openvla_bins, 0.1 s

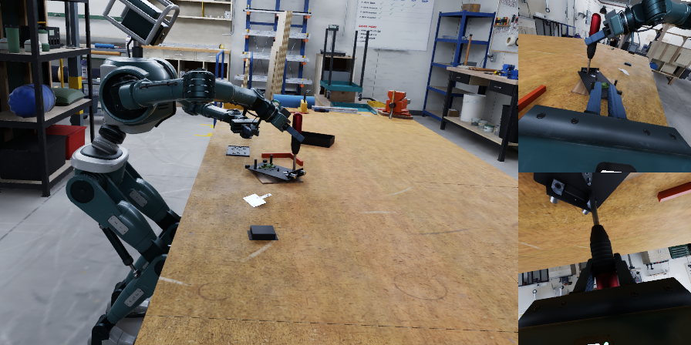R 137 -125 1625, 75 57 33, -19 -30 93, 34. L -20 -155 1826, 37 36 -85, -92 5 -38, 12. Base. Camera 511, 6 -95 -30

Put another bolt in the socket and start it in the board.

128 126 127 128 128 128 0 124 128 135 135 121 143 32 128 128 128
